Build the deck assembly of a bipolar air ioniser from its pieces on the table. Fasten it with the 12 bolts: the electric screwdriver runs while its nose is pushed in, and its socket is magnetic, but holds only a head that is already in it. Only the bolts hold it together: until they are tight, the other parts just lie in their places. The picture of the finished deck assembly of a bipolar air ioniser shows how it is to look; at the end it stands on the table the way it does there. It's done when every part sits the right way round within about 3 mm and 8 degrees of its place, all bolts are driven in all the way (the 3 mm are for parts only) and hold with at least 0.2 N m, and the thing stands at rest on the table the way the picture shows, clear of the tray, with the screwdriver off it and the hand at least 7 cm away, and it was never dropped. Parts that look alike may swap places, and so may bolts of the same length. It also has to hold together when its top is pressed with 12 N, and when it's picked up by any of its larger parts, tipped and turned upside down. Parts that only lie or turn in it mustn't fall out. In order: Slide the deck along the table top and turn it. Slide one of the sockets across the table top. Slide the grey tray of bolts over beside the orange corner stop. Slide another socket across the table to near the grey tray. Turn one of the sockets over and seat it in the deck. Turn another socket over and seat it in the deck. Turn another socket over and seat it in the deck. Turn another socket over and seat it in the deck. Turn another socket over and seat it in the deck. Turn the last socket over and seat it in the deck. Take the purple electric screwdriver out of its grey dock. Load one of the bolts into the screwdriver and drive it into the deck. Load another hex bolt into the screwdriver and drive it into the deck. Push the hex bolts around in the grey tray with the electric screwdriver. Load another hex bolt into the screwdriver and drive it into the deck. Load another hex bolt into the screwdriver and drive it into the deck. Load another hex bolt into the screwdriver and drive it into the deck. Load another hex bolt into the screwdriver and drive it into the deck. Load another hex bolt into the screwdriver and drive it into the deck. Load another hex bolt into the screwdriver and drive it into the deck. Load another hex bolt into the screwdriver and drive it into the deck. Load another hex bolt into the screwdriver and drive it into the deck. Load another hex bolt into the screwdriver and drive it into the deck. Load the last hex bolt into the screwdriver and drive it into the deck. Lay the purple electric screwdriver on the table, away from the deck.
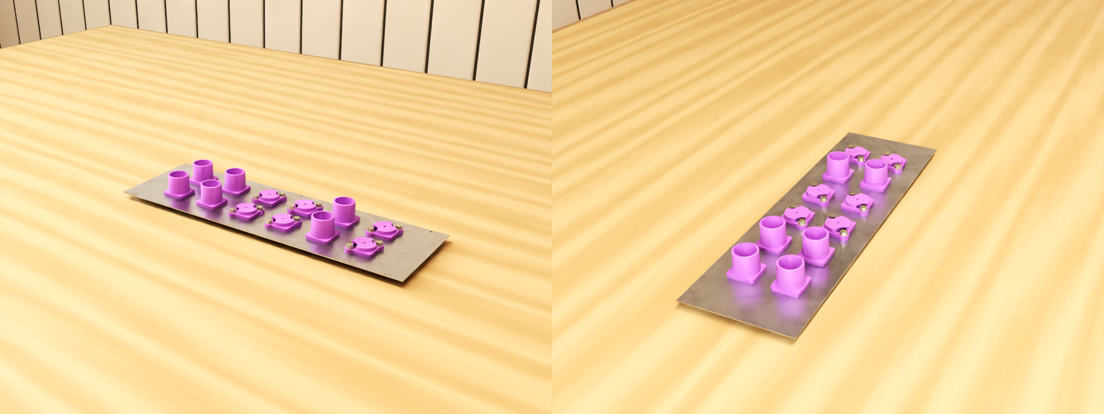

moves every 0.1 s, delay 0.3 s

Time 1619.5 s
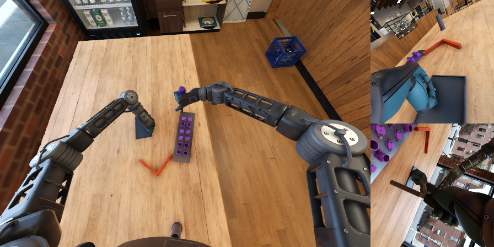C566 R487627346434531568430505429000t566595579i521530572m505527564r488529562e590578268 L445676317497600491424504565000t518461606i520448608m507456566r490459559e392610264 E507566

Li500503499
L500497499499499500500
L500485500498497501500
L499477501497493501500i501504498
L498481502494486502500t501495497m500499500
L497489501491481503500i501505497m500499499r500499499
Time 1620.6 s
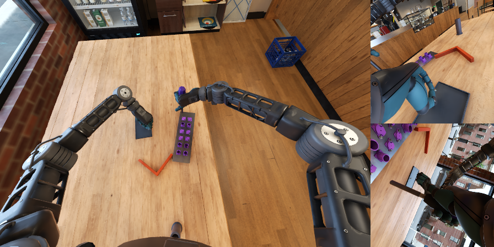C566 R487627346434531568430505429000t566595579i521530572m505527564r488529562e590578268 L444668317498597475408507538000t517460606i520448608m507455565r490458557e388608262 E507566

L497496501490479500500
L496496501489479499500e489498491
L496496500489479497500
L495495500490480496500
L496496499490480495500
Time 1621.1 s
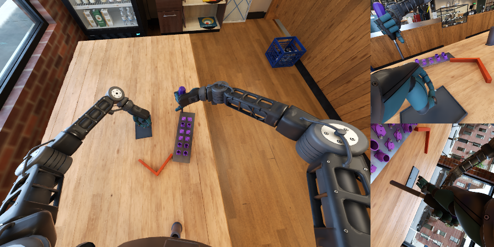C566 R487627346434531568430505429000t566595579i521530572m505527564r488529562e590578268 L442665317508590458400508497000t517460606i520448608m507455563r490457556e383608257 E507566

L496498500490480493500
R496496497500500501500 L495499500490480491500
R486488489502499506500 L495499500491480490500
R476482480504499511500 L496499499492480490500
R469482473506499513500 L495499498492481489500
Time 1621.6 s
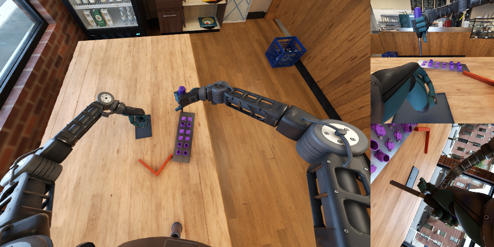C566 R487627346434531568430505429000t566595579i521530572m505527564r488529562e590578268 L441662316535579449410512458000t517460606i520448608m507455563r490457556e377608249 E507566

R465486470506498514500 L495499498492481488500
R461492469505498514500 L496500498492481488500e491501478
R459497468505499513500 L496500498492481488500
R459500468505499512500 L496500498492481488500
R461502469505498511500 L497500497492481488500e500514470
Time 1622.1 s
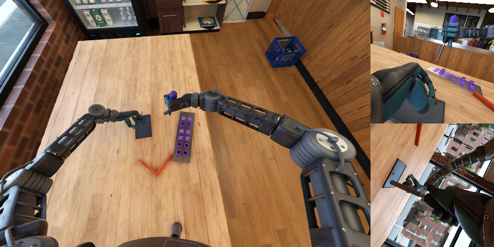C566 R471618334427509568431496427000t566595579i521530572m505527564r488529562e589592264 L440661316567560456435519426000t517460606i520448608m507455563r490457556e372610237 E507566

R464503474504499510500 L497500498493481488500e505521466
R470505482503499507500 L497500497493481488500e509522464
R477508492 L497499497492482488500e513522464
R485507500500500501500 L498499498494485490500e513519469
R493504502 L499500500497492494500
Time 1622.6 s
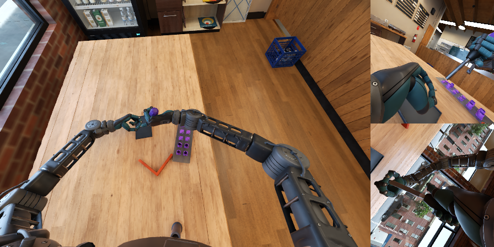C566 R450619318426488566435488425000t566595579i521530572m505527564r488529562e577612259 L439660316590538478470517406000t517460606i520448608m507455563r490457556e372617221 E507566

hold
L500500501500500500500
hold
hold
hold
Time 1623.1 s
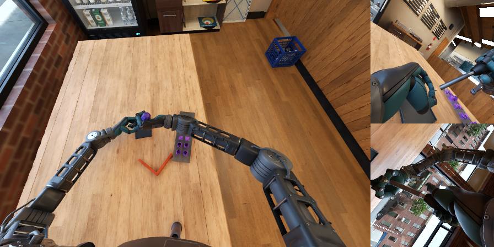C566 R445621317426486566435488425000t566595579i521530572m505527564r488529562e572613259 L438659316596525492488513402000t517460606i520448608m507455563r490457556e376622213 E507566

hold
hold
hold
hold
hold
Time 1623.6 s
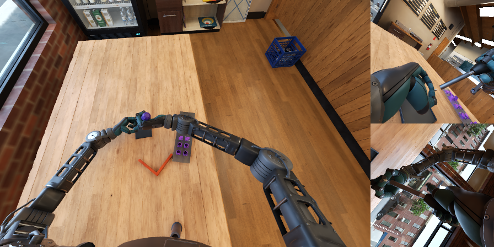C566 R445621317426486566435488425000t566595579i521530572m505527564r488529562e572613258 L438659315596525491488513402000t517460606i520448608m507455563r490457556e376622213 E507566

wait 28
R500503501 L500500500499496499500e506506492
R499506502 L500500499498493497500t502494497e511510484
R499506501 L500501498498495497500
L500500499499498499500
hold
hold
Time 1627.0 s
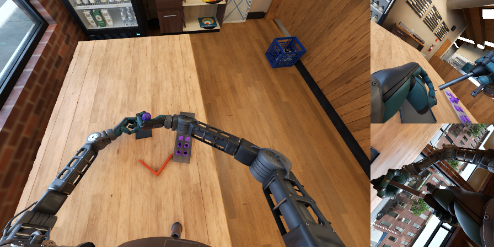C566 R447624323426486566435488425000t566595579i521530572m505527564r488529562e574616264 L441661321597523497494511401000t518460606i520448608m507455563r490457556e381627214 E507566

hold
hold
hold
Lt501494496
hold
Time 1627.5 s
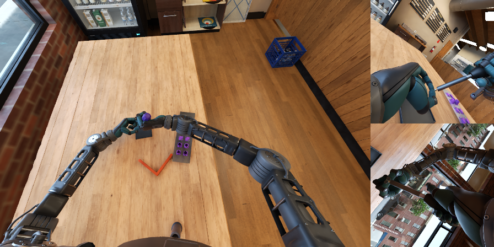C566 R445623317426486566435488425000t566595579i521530572m505527564r488529562e571614258 L438660315597522498495510401000t518460607i520448608m507455563r490457556e378625208 E507566

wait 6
R500500500
R499501500
hold
R499501500
R499501501
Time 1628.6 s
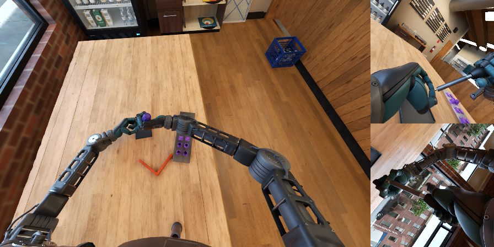C566 R445624318426486566435488425000t566595579i521530572m505527564r488529562e571614258 L438660315597522498495510401000t518460607i520448608m507455563r490457556e378625209 E507566

hold
hold
R499500500
hold
L500499500501498499500
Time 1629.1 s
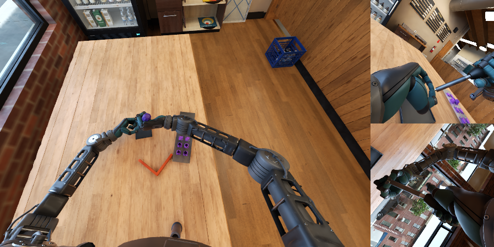C566 R444624318426486566435488425000t566595579i521530572m505527564r488529562e571614258 L438660315597523498495510401000t518460606i520448608m507455563r490457556e378625209 E507566

R500500500 L500499500503495499500
R501501500 L501500499503494499500
L501500499502496499500
R500500502 L500500500500500500500
R499499502 L499499501499503501500
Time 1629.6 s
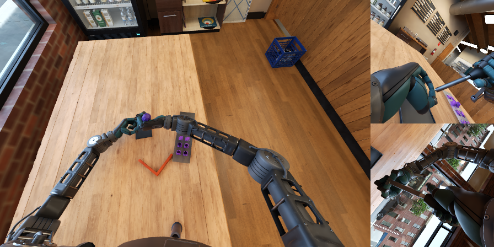C566 R447626323426486566435488425000t566595579i521530572m505527564r488529562e573616264 L441662321598521505502514401000t518460606i520448608m507455563r490457556e383629211 E507566

R498499501 L499499502498505501500
R498499499 L500499501497505501500
R499500499 L500500501497505501500
R500501499 L500500501497505501500
R501500500 L500499501497505501500
